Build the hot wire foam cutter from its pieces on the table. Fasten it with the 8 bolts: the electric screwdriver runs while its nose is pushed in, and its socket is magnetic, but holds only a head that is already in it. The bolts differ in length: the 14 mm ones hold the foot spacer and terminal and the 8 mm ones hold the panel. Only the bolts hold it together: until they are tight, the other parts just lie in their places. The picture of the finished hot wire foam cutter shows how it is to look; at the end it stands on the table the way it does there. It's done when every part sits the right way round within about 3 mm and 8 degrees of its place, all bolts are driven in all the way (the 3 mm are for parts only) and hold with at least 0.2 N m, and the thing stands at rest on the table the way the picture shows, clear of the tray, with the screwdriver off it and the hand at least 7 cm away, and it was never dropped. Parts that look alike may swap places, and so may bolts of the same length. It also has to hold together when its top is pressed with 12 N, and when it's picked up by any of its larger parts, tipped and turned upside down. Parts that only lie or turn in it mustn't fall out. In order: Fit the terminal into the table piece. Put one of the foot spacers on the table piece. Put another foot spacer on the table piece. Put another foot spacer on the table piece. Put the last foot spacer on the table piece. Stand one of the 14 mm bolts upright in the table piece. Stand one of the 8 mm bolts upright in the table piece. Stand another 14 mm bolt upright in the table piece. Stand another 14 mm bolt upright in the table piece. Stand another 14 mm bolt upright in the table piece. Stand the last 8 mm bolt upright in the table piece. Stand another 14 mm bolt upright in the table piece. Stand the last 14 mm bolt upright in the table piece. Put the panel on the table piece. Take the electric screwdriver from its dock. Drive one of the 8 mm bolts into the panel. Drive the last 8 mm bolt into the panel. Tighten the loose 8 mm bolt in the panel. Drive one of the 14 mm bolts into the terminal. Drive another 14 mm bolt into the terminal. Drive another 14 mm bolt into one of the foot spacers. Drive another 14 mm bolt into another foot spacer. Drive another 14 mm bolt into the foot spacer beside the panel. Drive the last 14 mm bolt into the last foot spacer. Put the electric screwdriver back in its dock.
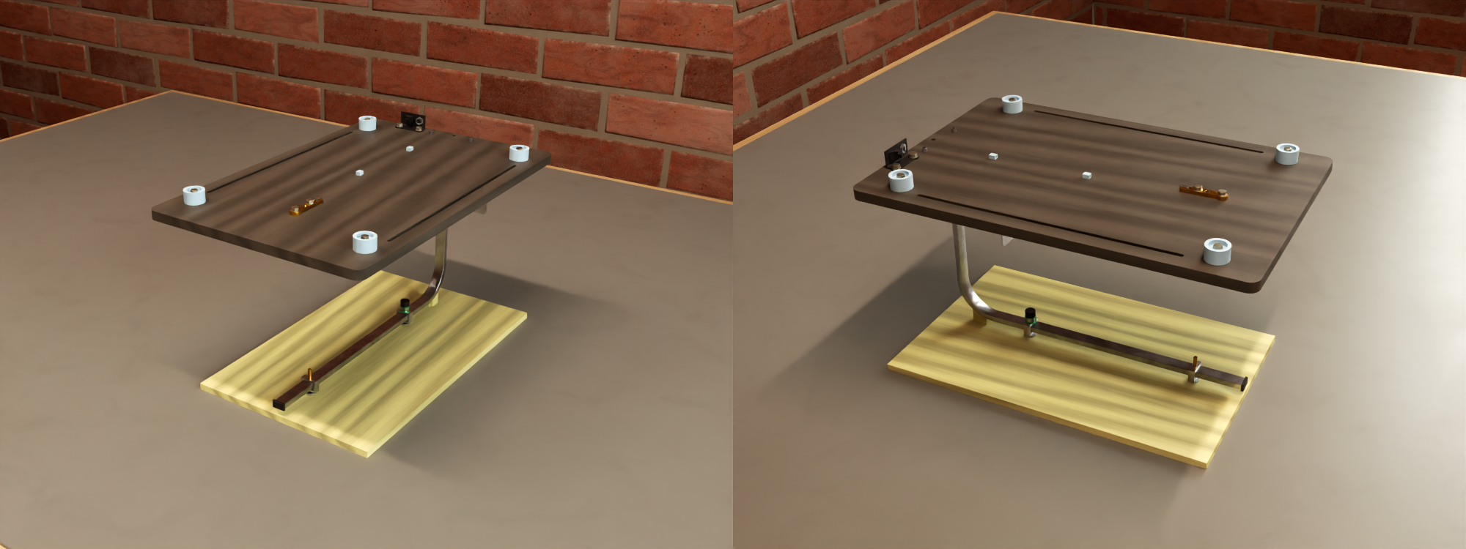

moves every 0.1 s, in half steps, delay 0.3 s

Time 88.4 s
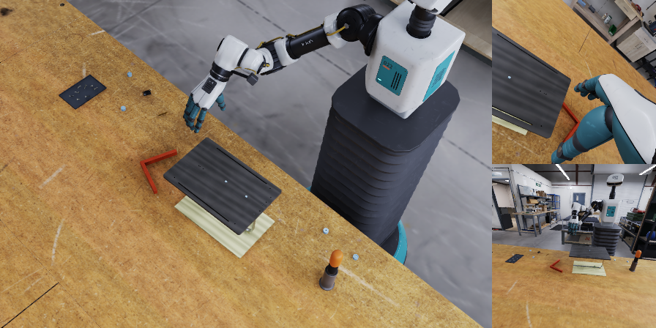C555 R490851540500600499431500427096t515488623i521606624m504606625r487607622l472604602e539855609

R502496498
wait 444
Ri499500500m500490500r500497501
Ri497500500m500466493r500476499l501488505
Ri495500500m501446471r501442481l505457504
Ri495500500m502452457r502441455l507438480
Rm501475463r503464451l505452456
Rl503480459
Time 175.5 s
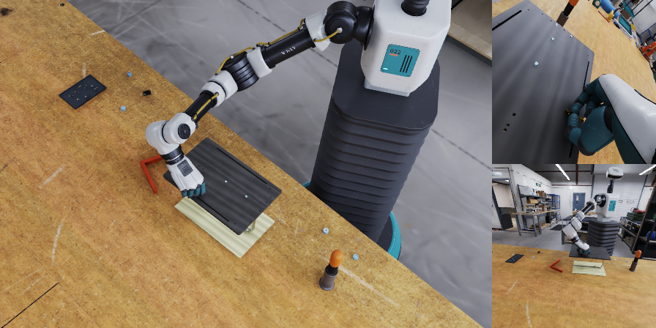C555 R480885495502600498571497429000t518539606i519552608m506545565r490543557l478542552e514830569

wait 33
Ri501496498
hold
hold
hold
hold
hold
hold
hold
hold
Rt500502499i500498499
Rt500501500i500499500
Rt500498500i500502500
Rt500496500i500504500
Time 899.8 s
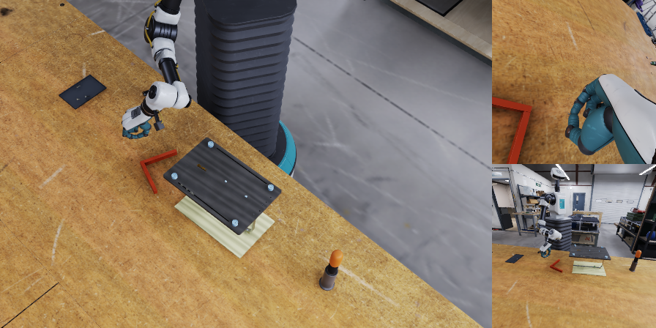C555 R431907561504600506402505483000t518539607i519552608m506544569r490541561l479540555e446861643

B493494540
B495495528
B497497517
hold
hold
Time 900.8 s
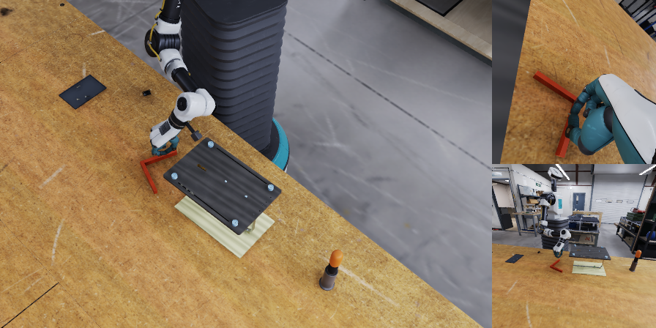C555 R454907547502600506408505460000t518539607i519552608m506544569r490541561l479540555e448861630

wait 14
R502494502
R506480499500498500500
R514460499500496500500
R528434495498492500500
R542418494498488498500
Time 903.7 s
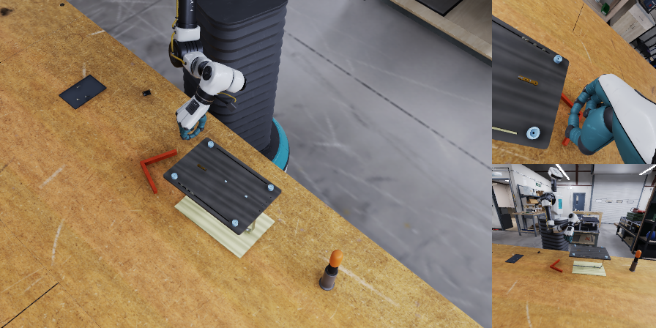C555 R480873539502600502423503436000t518539607i519552608m506544569r490541561l479540555e469861620

R539536492496488502500
R524532497496492500500
R512526501
R507522505
R505512506
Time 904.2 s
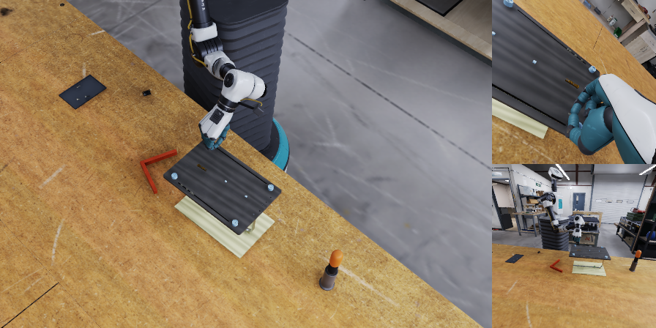C555 R496879534499600499434498425000t518539607i519552608m506544569r490541561l479540555e486861622

hold
hold
hold
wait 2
R500496502
hold
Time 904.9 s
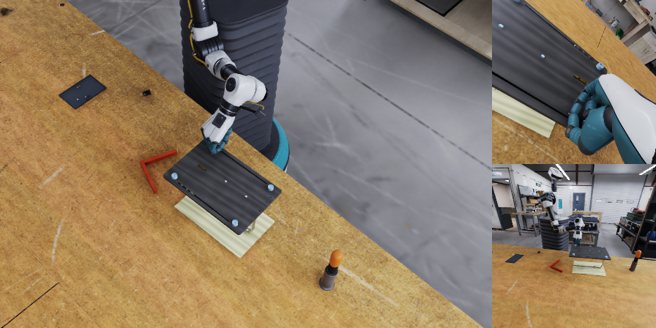C555 R498883534499600498435498424000t518539607i519552608m506544569r490541561l479540555e487862625

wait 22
R504496502500498500500
R506496501
R508496503
R506498503500500502500
R504502502
R502504502
R500504502
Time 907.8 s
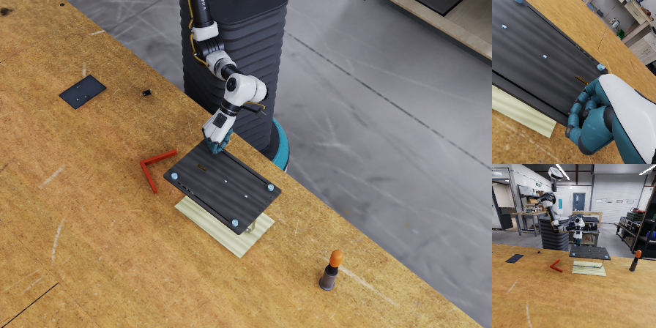C555 R499883534499600498436498423000t518539607i519552608m506544569r490541561l479540555e487862625

R500504502
R500500502
hold
hold
hold
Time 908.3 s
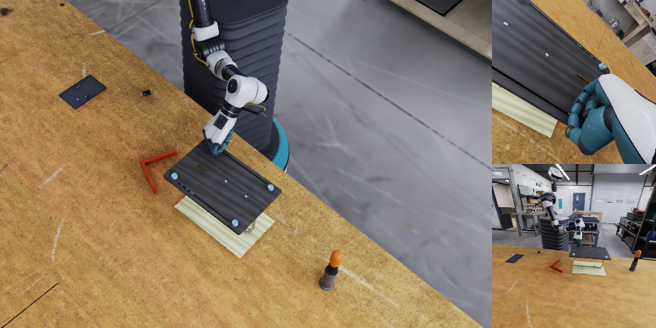C555 R499885534499600498436497423000t518539607i519552608m506544569r490541561l479540555e488862625

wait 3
R502498504
R502500504
hold
R500498502
R500498502
R500500502
R500500502
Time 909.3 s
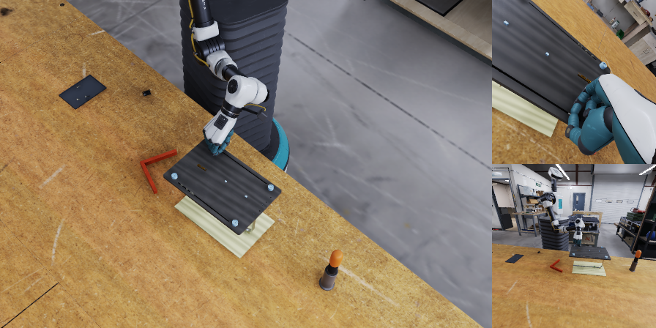C555 R499885534499600498436497423000t518539606i519552608m506544569r490541561l479540555e488862625

R500496502
hold
hold
hold
hold
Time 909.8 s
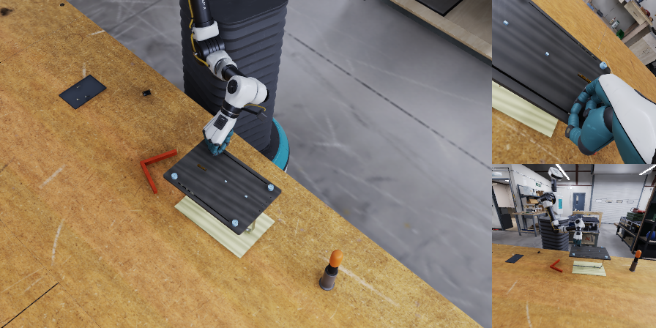C555 R499885534499600498436497423000t518539606i519552608m506544569r490541561l479540555e488862625

hold
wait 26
Rt500501500i500499499
Rt500499500i500501500
Rt500497500i500503500
Rt500494500i499505500
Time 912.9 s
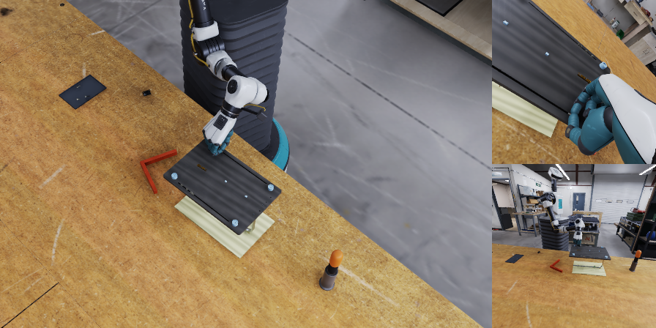C555 R499885534499600498436497423000t518539606i519552608m506544569r490541561l479540555e488862625

Rt500496500i499507500m500500502r500500502l500500502
Ri499505500m500499503
Rm500499504
Rm500500502r500500502l500500502
R502494502m500500502
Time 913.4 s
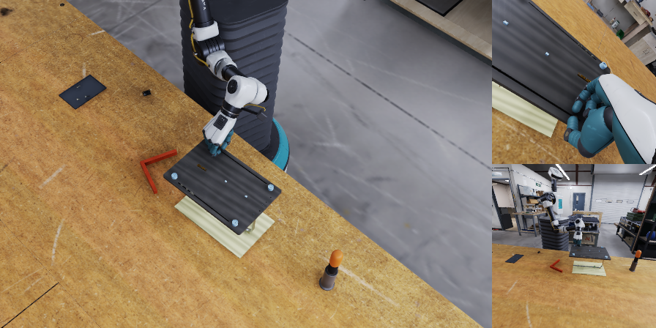C555 R499885534499600498436497423002t518534606i518558608m506544570r490541562l479540556e488862625

R502490504r500500502
R500482504l500499501
R500474504r500499501
R495464507m500501501
R491458509
R493468509
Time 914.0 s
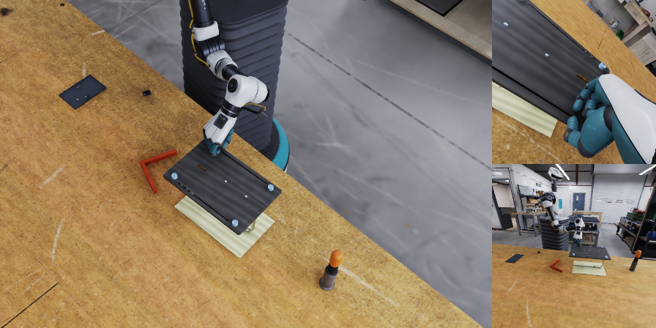C555 R499884534499600498436497423002t518534606i518560608m506543573r490541565l478540559e488862625

hold
hold
hold
hold
hold
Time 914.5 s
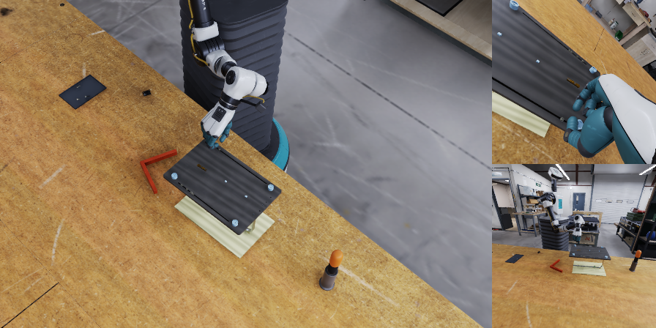C555 R497877535499600498436497423003t518534606i518560608m507544574r490540566l478539559e488862624

hold
hold
R500496502
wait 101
R499482508500498500500t500501499i500498499
R496454517500494502500t500504498i501495498m500500498r500501499l501500499
R487436530500486504500t500507497i501493497m500500497r500500497l501501497
R477438545503476506500t501507497i501494497m500500497
R467456550503468508500t500498502i500503502m500500502r500500502l500500502
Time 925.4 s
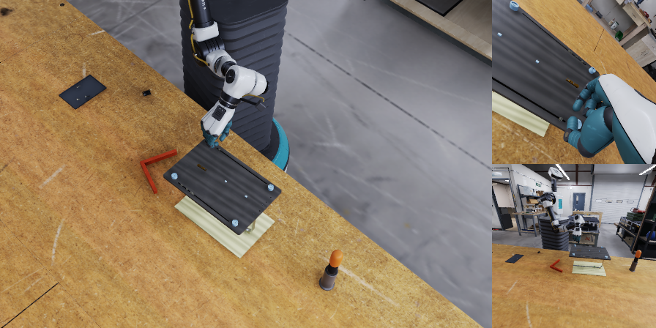C555 R497875536498600498436497423002t518535606i518559608m507544574r490540566l478539559e487862624

R460474544503464508500m500500502r500500502l500500502
R453490535503464508500i499504502l500500502
R449504530503462508500m500500501r500500501l500500501
R448520520503462508500
R447538512503462508500
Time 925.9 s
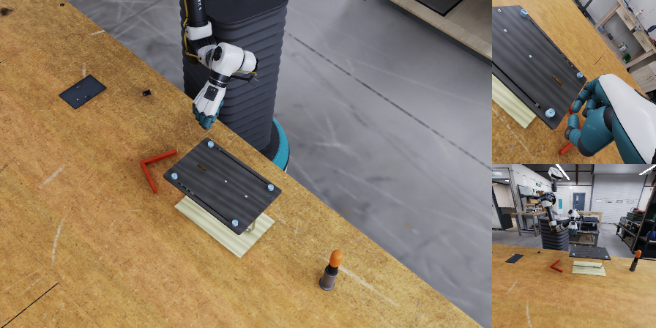C555 R490864546493600498457495410000t518537606i519557608m507544573r491540565l479539559e481864627

R446554502503464506500
R445568496504464504500
R444578488504468502500
R448584481502472500500
R451588475500476500500
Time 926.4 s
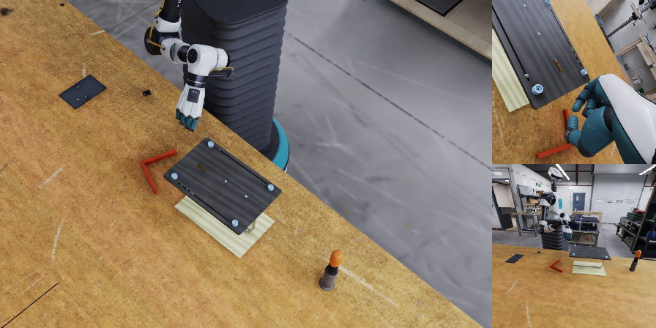C555 R475873549487599497489496401000t518536607i518558608m507544574r491540566l479539560e448862633

R455590473500478500500
R456592468500480500500
R458590464498482500500
R464584466498486500500
R473568469498490498500
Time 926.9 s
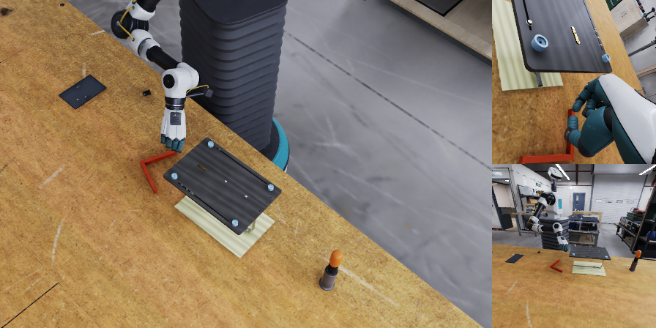C555 R463895544487599497512499401000t518536607i518558608m507544574r491540566l479539560e422848636

R483552476498494498500
R488538481498496500500
R493524489
R497512494
hold
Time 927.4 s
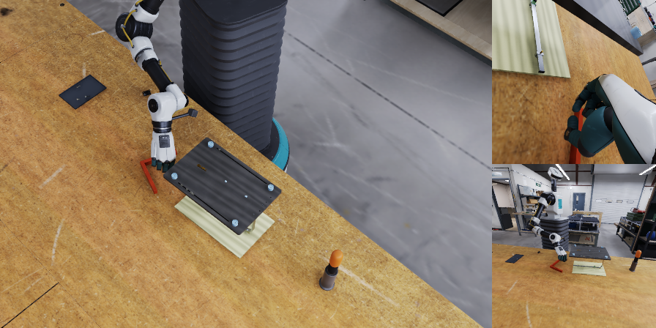C555 R455913536488599495522498402000t518536607i518558608m507544574r491540566l479539560e425851636

hold
hold
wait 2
B496499500
B490498500
B484496500
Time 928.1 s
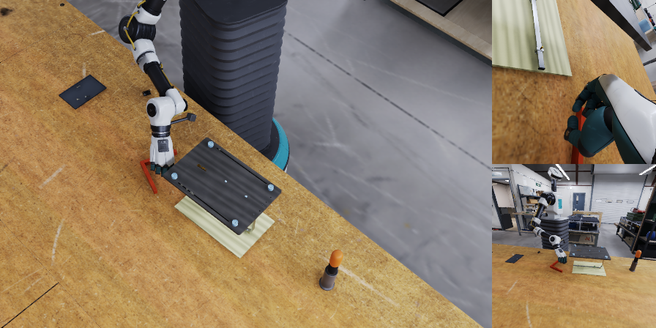C555 R454916535488599495522497402000t518536607i518558608m507544574r491540566l479539560e428852635

B477494500
B470493499
B465491499
B460490500
B455489500
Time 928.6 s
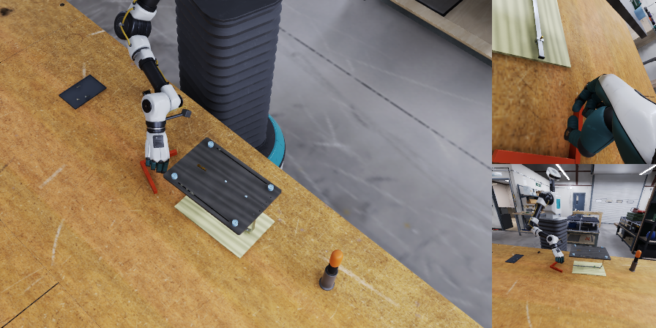C555 R448916540488599495522498402000t518536607i518558608m507544574r491540566l479539560e423852640

B451488499
B447487499
B444486500
B442486499
B440485499
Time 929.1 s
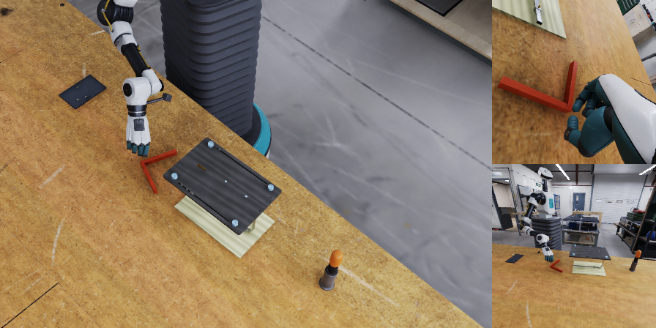C555 R431916557488599495522498402000t518536607i518558608m507544574r491540566l479539560e406852656

B440485499
B440485500
B440485500
B440485499
B443486499
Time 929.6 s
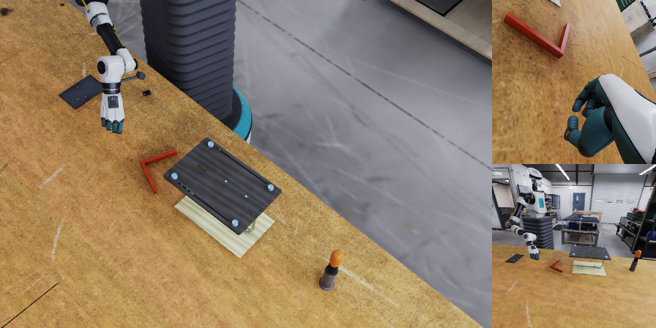C555 R406916581488599495521497402000t518536607i518558608m507544574r491540566l479539560e383852679

B447487499
B449488500
B454489500
B459490499
B464491499
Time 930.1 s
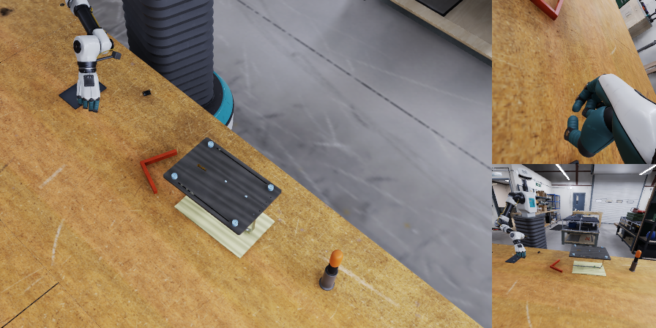C555 R383916604488599495521497402000t518536607i518558608m507544574r491540566l479539560e360852702

B468492500
B474494500
B481495500
B489497500
B495499500
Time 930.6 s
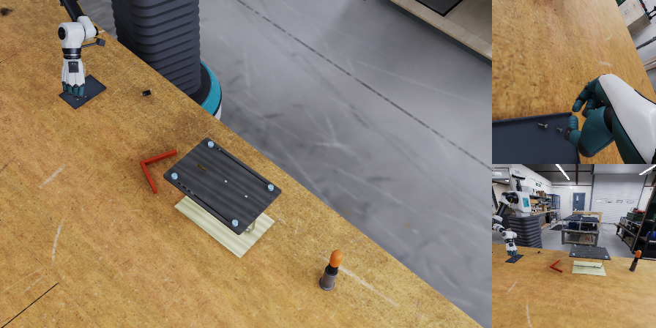C555 R369916618488599495521497402000t518536607i518558608m507544574r491540566l479539560e345852717

hold
hold
hold
hold
hold
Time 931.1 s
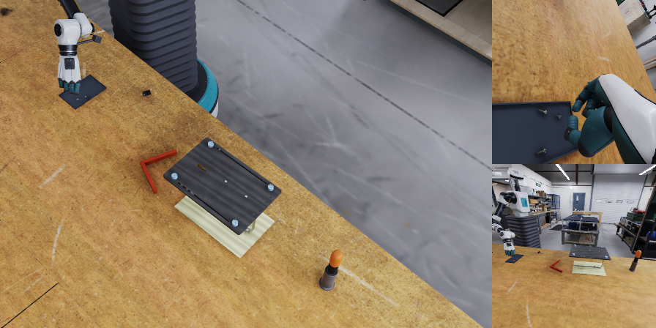C555 R366916621488599495521497402000t518536607i518558608m507544574r491540566l479539560e341852722

hold
hold
hold
hold
hold
hold
